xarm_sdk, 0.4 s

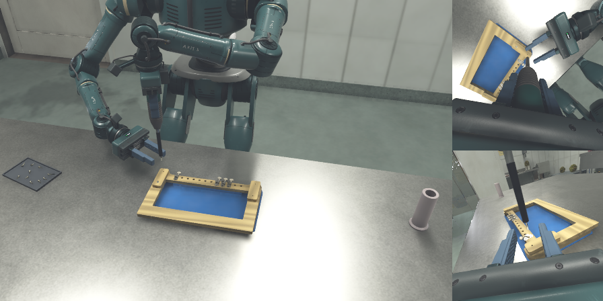R 470 -24 78, 35 93 -13, 94 -35 1, 39. L 479 -6 247, -1 0 -100, -92 -40 1, 36. Base. Camera 1361 393 832, -77 -18 -61, -23 97 0
right.set_servo_cartesian([469.9, -24.5, 77.9, 177.7, -82.6, 71.9])
right.set_gripper_position(300)
left.set_servo_cartesian([479.2, -6.2, 247.2, 179.7, 0.5, -66.3])
left.set_gripper_position(276)
base.move(0.0, 0.0, 0.0)

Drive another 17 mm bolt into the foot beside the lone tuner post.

right.set_servo_cartesian([462.1, -45.7, 78.6, 176.5, -82.8, 73.1])
right.set_gripper_position(344)
left.set_servo_cartesian([478.4, -4.7, 229.1, 179.7, 0.5, -66.3])
left.set_gripper_position(5)
base.move(0.0, 0.1, 0.0)
